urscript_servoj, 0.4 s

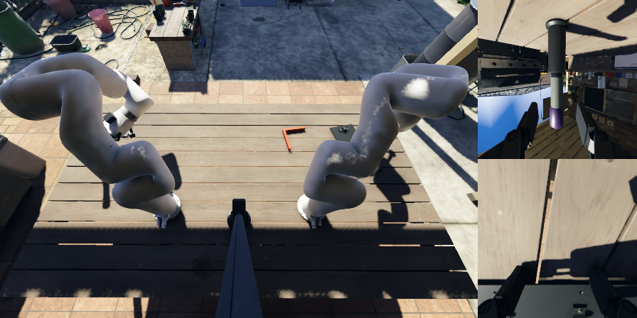R joints -12 33 -35 117 30 38 12, 417 -698 16, 0 0 -100, -98 -20 0, 88. L joints -22 20 8 126 -60 95 -29, 332 618 158, -65 72 -26, -74 -67 0, 56. Camera -97 0 788, 46 0 -89, 0 -100 0
servoj([-0.2084, 0.5813, -0.6070, 2.0474, 0.5280, 0.6666, 0.2038]) # right
rq_move(2) # right
servoj([-0.3777, 0.3507, 0.1412, 2.1951, -1.0487, 1.6513, -0.5004]) # left
rq_move(94) # left

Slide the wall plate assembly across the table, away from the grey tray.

servoj([-0.1397, 0.5221, -0.6253, 2.1507, 0.5194, 0.6213, 0.2593]) # right
rq_move(1) # right
